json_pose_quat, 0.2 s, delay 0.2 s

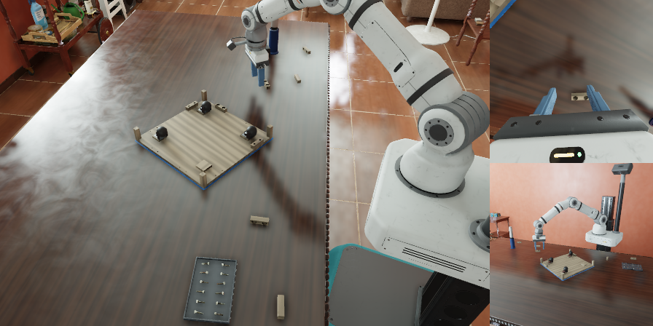R 654 -332 55, -5 -5 -100, 68 -74 0, 60. Base. Camera 208 808 776, 29 -67 -68, -92 -40 0
{"arm": {"position": [0.654, -0.332, 0.055], "rotation": [0.015, 0.932, 0.362, -0.031], "gripper": 0.060}, "base": [0.000, 0.000, 0.000]}

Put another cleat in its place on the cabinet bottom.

{"arm": {"position": [0.639, -0.379, 0.046], "rotation": [0.002, 0.954, 0.301, 0.000]}}
